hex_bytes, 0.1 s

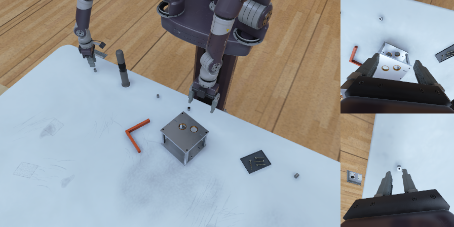R -435 1038 1091, 1 100 0, 2 0 -100, 30. L 131 907 694, -7 99 -12, 86 0 -50, 94. Base. Camera 1863, 0 81 58, 100 0 0

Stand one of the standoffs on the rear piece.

800800800800800800AEC800800800800800800000800800800
